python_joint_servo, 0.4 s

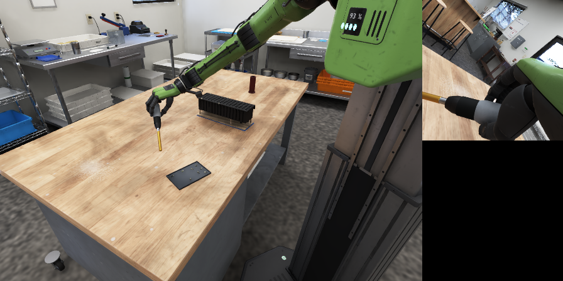R joints -26 62 57 33 49, 373 -623 178, 46 -14 -88, 88 17 44, 26, tips 15 23 124, 24 65 126, 6 64 125, -10 43 55. Torso joints 851. Base. Camera 516 279 606, -34 -77 -54, -92 40 0
arm.servo_j([-0.446, 1.082, 0.991, 0.569, 0.862])
arm.gripper.move(0.026)
arm.move_thumb(0.015, 0.023, 0.124)
arm.move_index(0.024, 0.065, 0.126)
arm.move_middle(0.006, 0.064, 0.125)
arm.move_ring(-0.010, 0.043, 0.055)
torso.move(0.851)
base.move(0.000, 0.000, 0.000)

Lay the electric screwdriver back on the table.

arm.servo_j([-0.449, 0.998, 1.006, 0.411, 1.151])
arm.gripper.move(0.012)
arm.move_thumb(0.018, 0.045, 0.118)
arm.move_index(0.022, 0.052, 0.122)
arm.move_middle(0.006, 0.056, 0.122)
arm.move_ring(-0.010, 0.043, 0.056)
